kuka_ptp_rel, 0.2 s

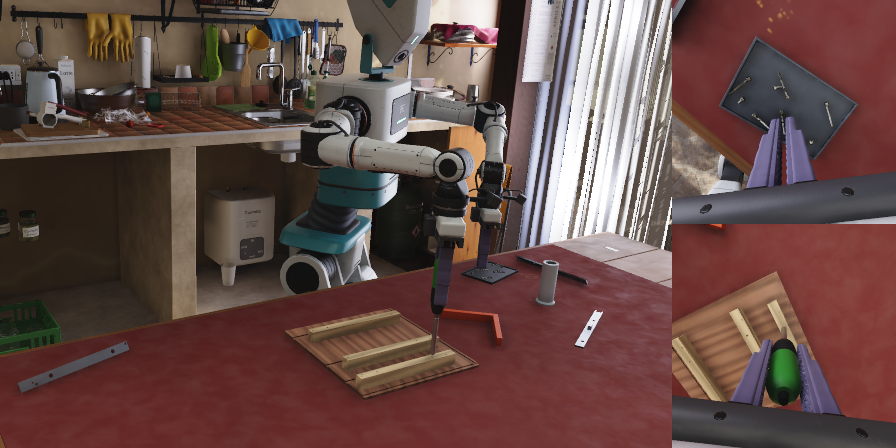R joints 86 83 -84 71 -92 92 -29, 395 -629 165, -1 -2 -100, 30 -95 1, 30. L joints 87 10 -110 91 -93 69 99, 411 -2 26, 0 0 -100, 29 -96 0, 6. Torso joints 352. Base. Camera 589 -1949 702, -29 91 -29, 95 31 5

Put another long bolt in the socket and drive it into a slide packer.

R: PTP_REL {A1 -0.14, A2 0.03, A3 -0.06, A4 0.02, A5 0.05, A6 -0.19, A7 0.00}
R: GRIP(0.0)
L: GRIP(8.1)
